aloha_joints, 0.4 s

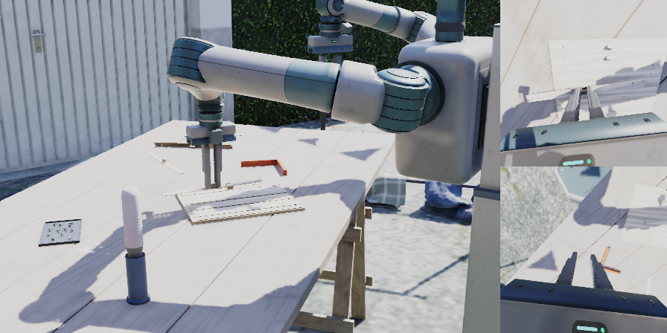R joints 104 56 -82 116 105 -104 100, 512 -308 268, 0 0 -100, 61 79 0, 32. L joints 101 23 -116 90 -79 69 32, 650 110 62, 0 0 -100, -52 -86 -1, 17. Torso joints 617. Base. Camera -403 1420 618, 55 -78 -29, -82 -57 -2
[1.767, 0.393, -2.019, 1.567, -1.383, 1.209, 0.555, 0.13, 1.808, 0.981, -1.428, 2.017, 1.839, -1.816, 1.737, 0.25, 0.617, 0.000, 0.000, 0.000]

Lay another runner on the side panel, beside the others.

[1.733, 0.222, -1.994, 1.462, -1.362, 1.207, 0.508, 0.00, 1.807, 0.981, -1.429, 2.019, 1.839, -1.815, 1.739, 0.25, 0.617, 0.000, 0.000, 0.000]
